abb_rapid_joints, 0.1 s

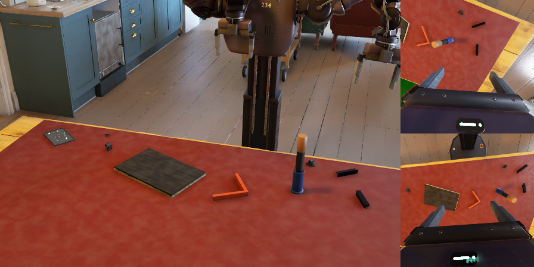R joints 130 27 -92 129 -78 38 -164, 304 -43 472, 0 0 -100, 0 100 0, 110. L joints 20 120 -17 115 -72 32 127, 370 442 439, 12 -12 -99, -24 96 -15, 110. Torso joints 854. Base. Camera 1921 342 1007, -85 -27 -46, -30 95 -1
T_ROB_R: MoveAbsJ [130.3,26.6,-92.2,128.8,-78.3,37.8,-164.4], vmax, fine, tool0;
T_ROB_R: g_MoveTo 110.0;
T_ROB_L: MoveAbsJ [20.3,120.1,-17.5,115.5,-71.5,31.5,127.3], vmax, fine, tool0;
T_ROB_L: g_MoveTo 110.0;
Set_torso [854.1];
Set_base [0.0,0.0,0.0];

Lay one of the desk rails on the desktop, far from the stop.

T_ROB_R: MoveAbsJ [130.4,26.6,-92.2,128.8,-78.3,37.9,-164.5], vmax, fine, tool0;
T_ROB_L: MoveAbsJ [26.6,115.1,-28.0,113.1,-69.8,26.6,127.5], vmax, fine, tool0;
Set_base [0.0,-0.1,0.0];
